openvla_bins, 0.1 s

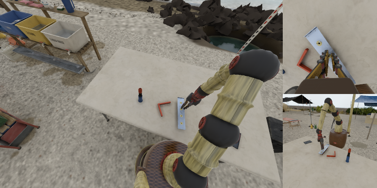R 390 119 972, -17 52 84, 74 62 -24, 10. Base. Camera 970, 0 -53 -85

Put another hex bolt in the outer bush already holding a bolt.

139 131 122 130 122 119 19 128 128 128
